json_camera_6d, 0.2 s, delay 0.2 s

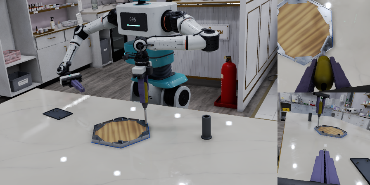R -333 -17 2024, 58 44 -68, -81 25 -53, 2. L 26 29 1618, 7 94 33, 38 -33 86, 34. Base. Camera 721, -7 -94 -34
{"right": {"position": [-0.333, -0.017, 2.024], "rotation": [0.067, -0.861, -0.504, -0.810, 0.248, -0.532], "gripper": 0.002}, "left": {"position": [0.026, 0.029, 1.618], "rotation": [-0.924, -0.067, 0.378, 0.377, -0.334, 0.864], "gripper": 0.034}, "base": [0.000, 0.000, 0.000]}

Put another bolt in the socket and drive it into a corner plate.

{"right": {"position": [-0.333, -0.017, 2.024], "rotation": [0.066, -0.861, -0.504, -0.810, 0.249, -0.532], "gripper": 0.000}, "left": {"position": [0.026, 0.026, 1.617], "rotation": [-0.923, -0.065, 0.380, 0.379, -0.333, 0.863], "gripper": 0.024}, "base": [0.000, 0.000, 0.000]}
